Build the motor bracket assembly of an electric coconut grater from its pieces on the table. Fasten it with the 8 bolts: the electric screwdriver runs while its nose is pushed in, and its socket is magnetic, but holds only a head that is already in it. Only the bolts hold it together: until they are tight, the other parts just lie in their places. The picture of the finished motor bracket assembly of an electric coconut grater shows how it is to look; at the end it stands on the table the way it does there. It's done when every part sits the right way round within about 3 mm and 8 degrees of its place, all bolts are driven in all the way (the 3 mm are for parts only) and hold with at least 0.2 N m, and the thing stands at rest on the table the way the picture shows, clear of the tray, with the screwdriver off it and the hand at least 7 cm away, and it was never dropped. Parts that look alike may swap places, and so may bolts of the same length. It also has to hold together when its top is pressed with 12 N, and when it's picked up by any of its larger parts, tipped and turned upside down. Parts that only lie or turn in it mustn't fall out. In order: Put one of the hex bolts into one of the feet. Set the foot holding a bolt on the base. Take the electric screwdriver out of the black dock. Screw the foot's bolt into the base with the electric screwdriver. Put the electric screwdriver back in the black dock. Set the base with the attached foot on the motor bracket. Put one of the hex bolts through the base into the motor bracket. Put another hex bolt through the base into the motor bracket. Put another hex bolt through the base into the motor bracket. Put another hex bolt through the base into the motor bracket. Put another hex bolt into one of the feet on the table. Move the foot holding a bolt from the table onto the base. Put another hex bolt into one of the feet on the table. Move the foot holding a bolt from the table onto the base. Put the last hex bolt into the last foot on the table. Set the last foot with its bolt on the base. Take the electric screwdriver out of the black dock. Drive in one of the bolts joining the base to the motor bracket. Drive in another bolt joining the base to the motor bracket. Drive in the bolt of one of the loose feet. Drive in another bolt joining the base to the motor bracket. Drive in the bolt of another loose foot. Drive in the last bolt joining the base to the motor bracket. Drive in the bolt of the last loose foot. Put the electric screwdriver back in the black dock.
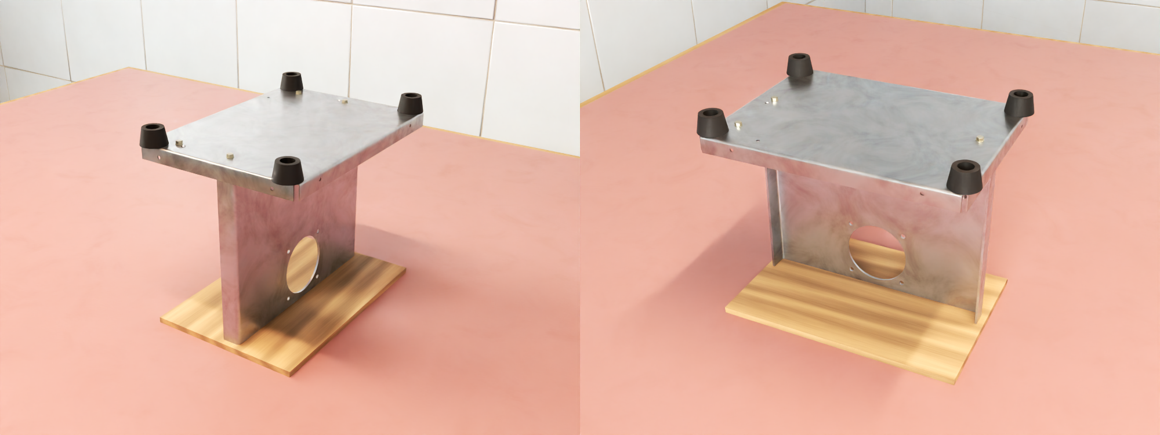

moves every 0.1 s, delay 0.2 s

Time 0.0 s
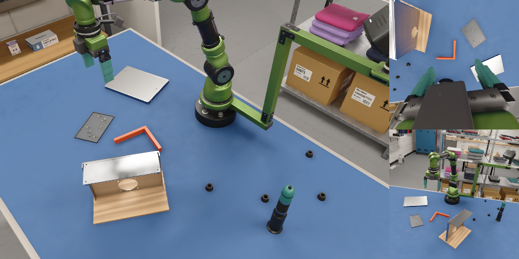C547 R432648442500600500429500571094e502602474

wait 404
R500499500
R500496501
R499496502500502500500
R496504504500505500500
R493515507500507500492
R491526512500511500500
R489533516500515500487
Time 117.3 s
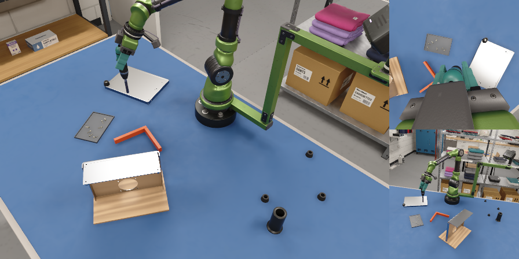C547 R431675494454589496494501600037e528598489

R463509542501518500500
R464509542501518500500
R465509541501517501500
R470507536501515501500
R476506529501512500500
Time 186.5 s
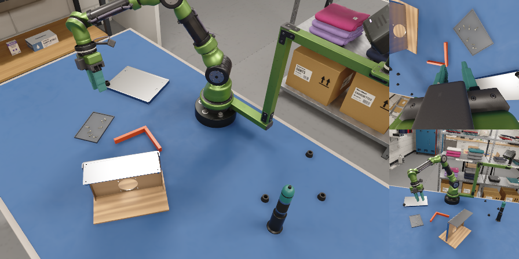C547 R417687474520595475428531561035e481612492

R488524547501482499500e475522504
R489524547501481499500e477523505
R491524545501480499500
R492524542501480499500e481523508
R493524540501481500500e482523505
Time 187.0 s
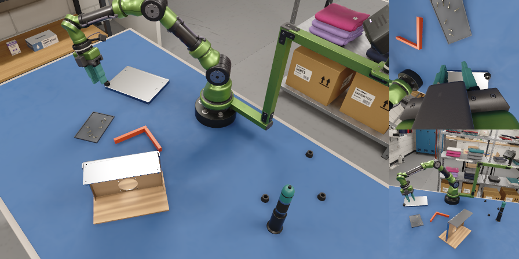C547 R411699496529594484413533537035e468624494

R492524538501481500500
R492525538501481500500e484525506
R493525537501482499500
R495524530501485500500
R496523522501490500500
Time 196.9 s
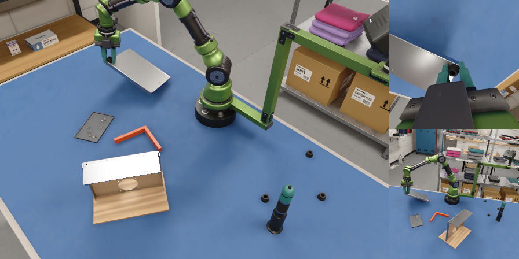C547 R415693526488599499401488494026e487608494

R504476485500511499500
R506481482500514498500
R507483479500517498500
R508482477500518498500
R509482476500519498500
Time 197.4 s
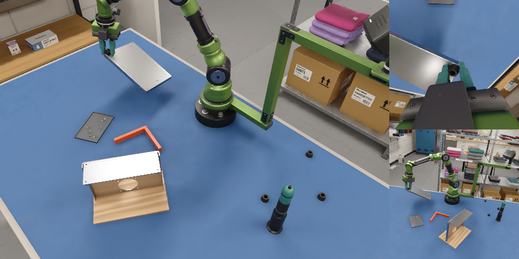C547 R418680517488599502403488519026e494604489

R510482476500519498500
R510482475499519498500
R511481475499519498500
R511481474499519498500
R512482474499518498500
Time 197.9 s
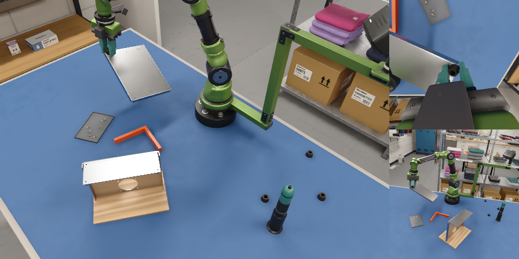C547 R423671504490599505416489552026e503601485

R513483473499518498500
R514484473499519498500
R513483472498519498500
R513482471498519498500
R513482470498519498500
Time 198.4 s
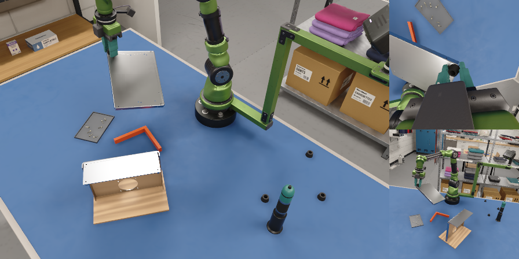C547 R430662489493599507439490578026e511599483

R513483470498519498500
R513484470498518499500
R514485469498518499500
R515485468497519499500
R515485467497519499500
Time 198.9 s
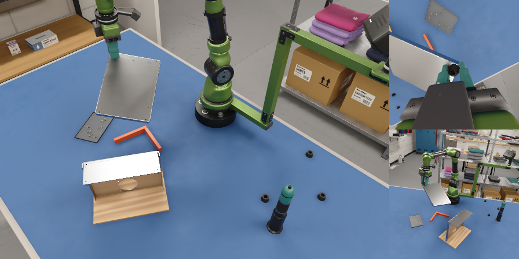C547 R436655475496600508466491594026e516598483

R515486465498519499500
R516487464498519499500
R517489462497518499500
R518491461497518499500
R518494460498519499500
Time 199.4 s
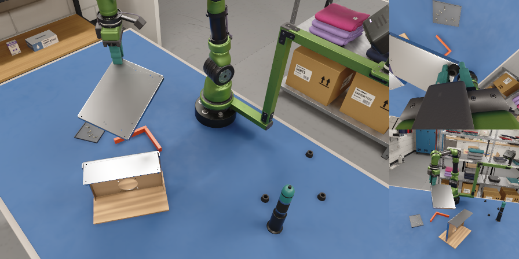C547 R446648454499600507505493600026e517598482

R519494460498519500500
R519492459497518500500
R518492458497518500500
R517495457498518500500
R517497456498517501500
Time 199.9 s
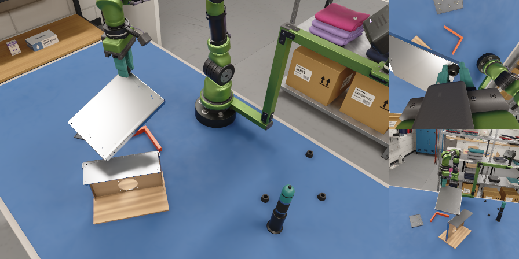C547 R455645435502600507536493593026e516598478

R517498457498517501500
R517498459498517500500
R515499463498515500500
R512498467498513501500
R509499473498510501500
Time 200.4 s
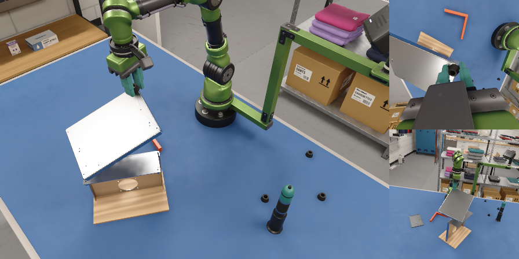C547 R465645412504600506565493576026e511601469

R507502479498508501500
R504506486498505501500
R502510492
R501511497499501501500
R500508499
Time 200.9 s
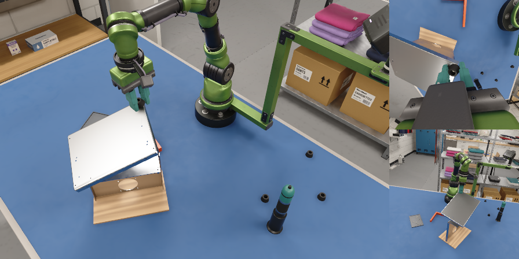C547 R468648404505600505572493569026e509602464

R500503499
hold
hold
R499499500
hold
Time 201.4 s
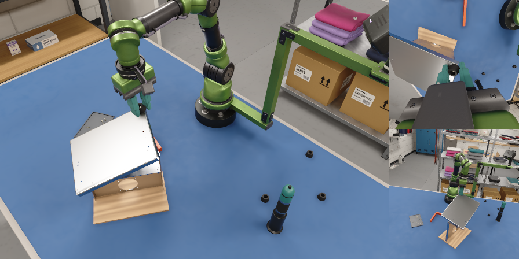C547 R469650403505600505573493568026e509602464

hold
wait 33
R501499500499501502500
R502500501500502502500
R503500501501503503500
R502501501501503504500
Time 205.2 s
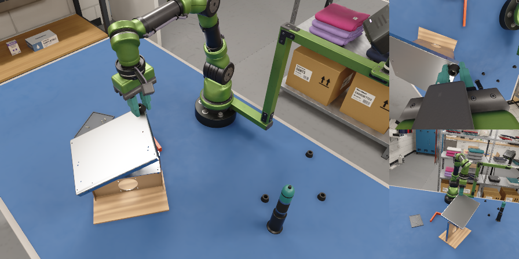C547 R469651404504600506573493568026e510602464

R502502501501502504500
R501501500500502503500
hold
R499499500499500502500
hold
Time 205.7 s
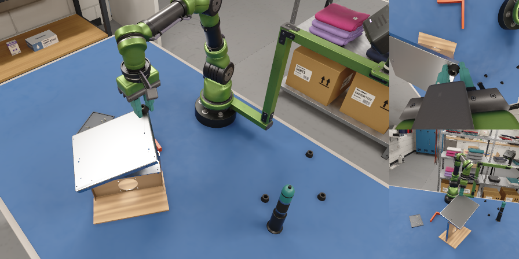C547 R470652404500600509577494564026e511602465

R500498499
hold
hold
hold
hold
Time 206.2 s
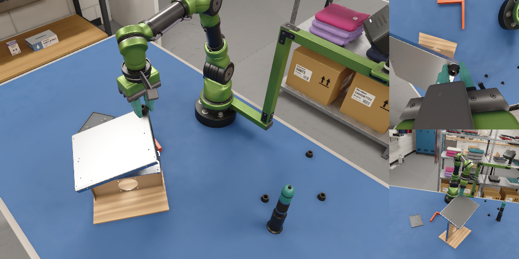C547 R470652404500600509577494564026e511602465

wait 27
R499499500
hold
R499499500499501501500
R498499500
R498500500499501502500
hold
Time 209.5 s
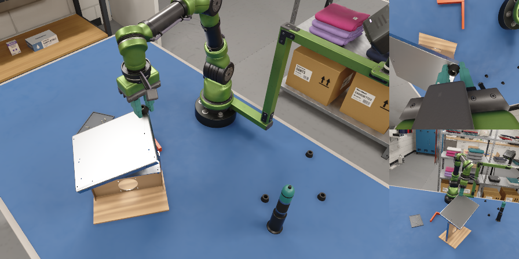C547 R470652404500600509577494563026e511602464

hold
hold
hold
R499498500499500501500
hold
hold
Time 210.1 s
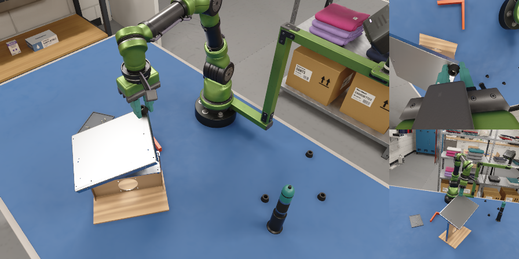C547 R470653405500600510577494563026e511602465

hold
hold
hold
hold
hold
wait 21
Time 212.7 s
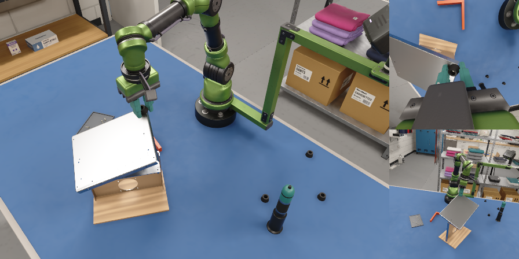C547 R469653405500600510577494563026e511602464

hold
hold
hold
hold
hold
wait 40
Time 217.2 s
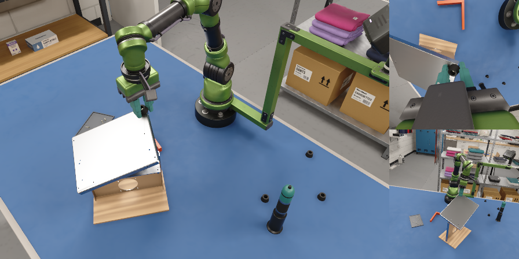C547 R469653405500600510578494563026e511602464

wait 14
R500499499
R500499498499502502500
R501498498
R500498499498502502500
R500498499
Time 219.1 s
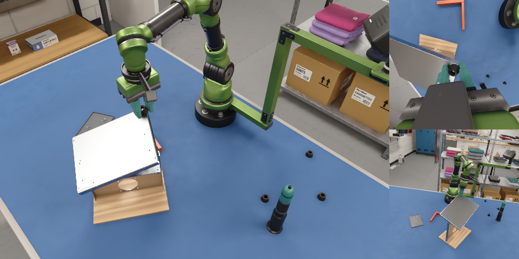C547 R470653404499599510579495561026e511602464

hold
hold
hold
hold
hold
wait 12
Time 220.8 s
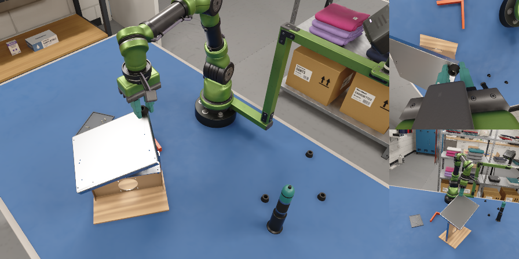C547 R470653404499600509579495561026e511602465

hold
hold
hold
hold
hold
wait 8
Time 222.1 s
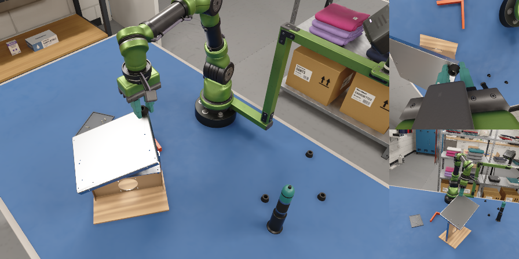C547 R470653404499600509579495561026e511602465

hold
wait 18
R499498500499501501500
R499498500498502501500
R499498500498502502500
R500498500498502502500
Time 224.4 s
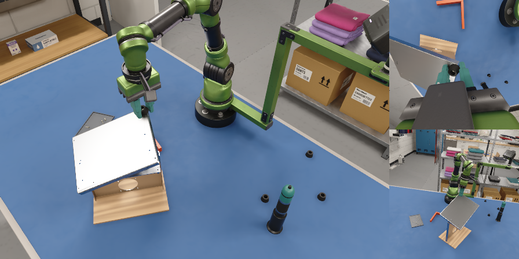C547 R470653404499600509580495560026e511602465

R500499500
hold
hold
hold
hold
hold
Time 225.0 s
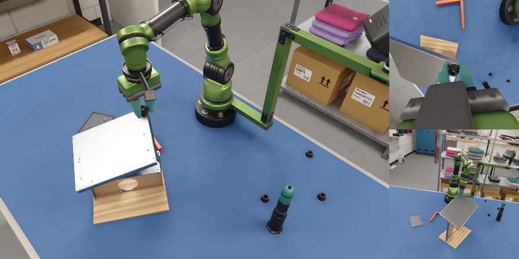C547 R470653404499600508581496558026e512601465

hold
hold
hold
hold
hold
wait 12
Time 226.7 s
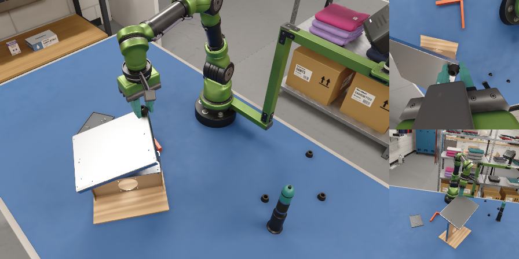C547 R470653404499600508581496558026e512601465

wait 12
R500499500
R501501500
R501503501
R501505502
R501505502498500502500
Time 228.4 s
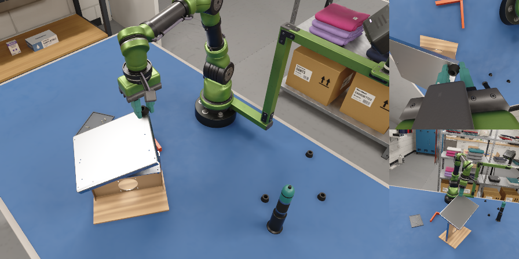C547 R470654405499600508581496558026e512601466

R501504501
hold
R500499499
hold
hold
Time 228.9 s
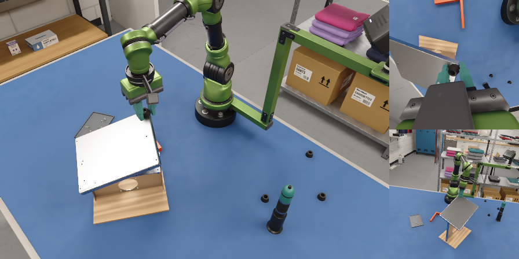C547 R471656405498600508581497558026e513601467

R500499500
hold
hold
hold
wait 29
R500499500
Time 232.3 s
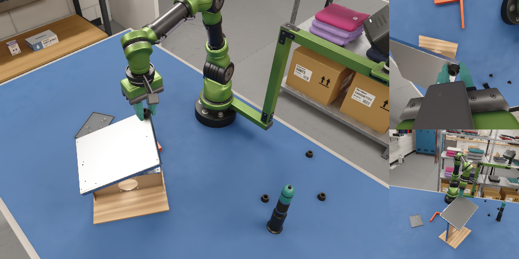C547 R471656405498600508581497558026e513601467

R500501500498501502500
R501503500498501503500
R501504501497501503500
R501504501497500503500
R501505501497501503500
R502507502496501504500
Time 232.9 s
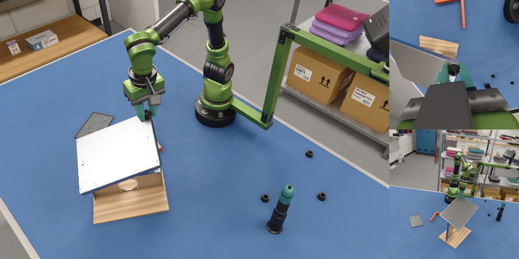C547 R471659406495600505582501557026e515600469

R503512503495500505500
R504518503493500507500
R505521503492500509500
R505525504492500510500
R505525504491499510500
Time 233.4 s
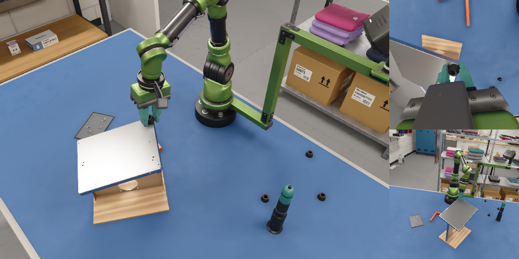C547 R473668408484599495581516556026e520598476

R504521503492499508500
R502516501494500506500
R501511501495500505500
R500508501497500504500
R500505500498500502500
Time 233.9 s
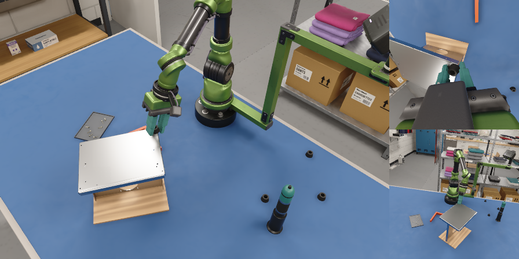C547 R475678409473595484579531553026e524598483

R500503500498500502500
R500502500
R500501500
R500501500498500502500
R500502500
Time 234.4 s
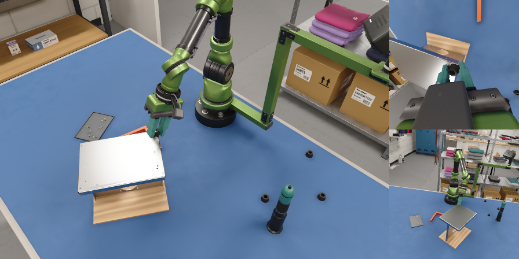C547 R475680409470594482578534552026e525598483

R499502500498500502500
R499502500
R500501500498500502500
R500501500
R500501499
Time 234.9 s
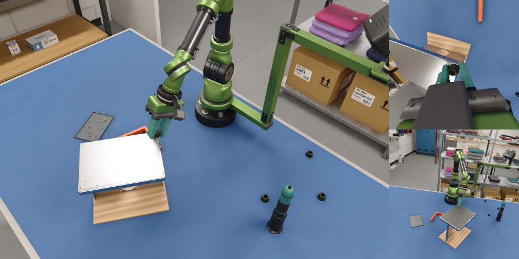C547 R475682409469593480577537552026e525598484

R500501499498500502500
hold
hold
hold
hold
hold
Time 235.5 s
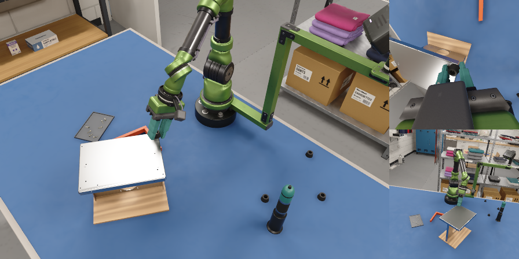C547 R475683409468593480577538551026e525598484

hold
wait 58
R500499500501499500516
hold
R499500499500500500500
hold
